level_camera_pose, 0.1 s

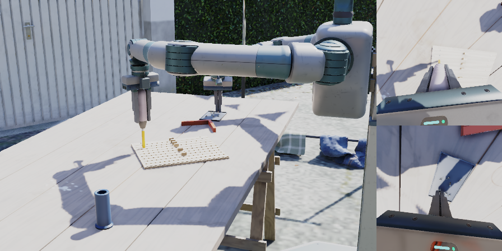R 134 590 2195, 4 95 31, -99 0 14, 2. L -179 492 1714, 0 100 0, 86 0 52, 35. Base. Camera 618, 0 29 96, 100 2 0
R533648799504595531401500514002 L455623679500600500586500552035 B500500500

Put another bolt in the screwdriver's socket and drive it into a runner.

R533647799504595531401500514000 L455624678500600500586500552000
